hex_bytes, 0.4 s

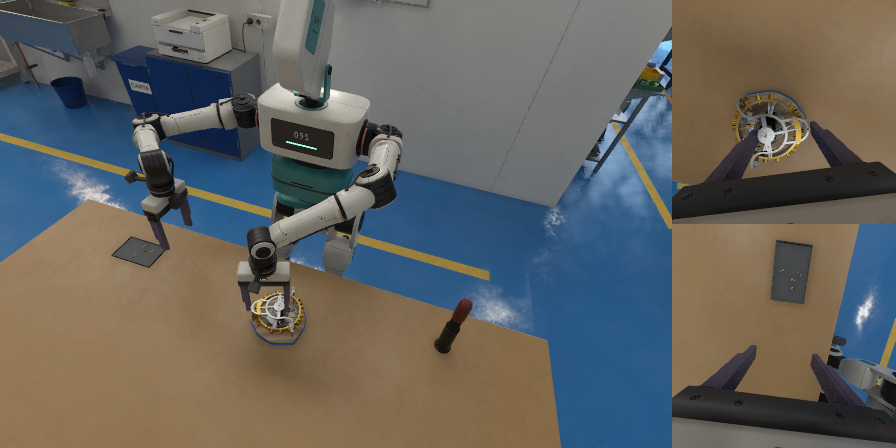R -432 801 776, 0 100 0, 32 0 95, 100. L -131 871 578, 0 100 0, -100 0 -6, 95. Base. Camera 954, 5 68 73, 100 -7 0

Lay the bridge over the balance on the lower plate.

80080080080080080037180080084380D8197FF4D1800800800
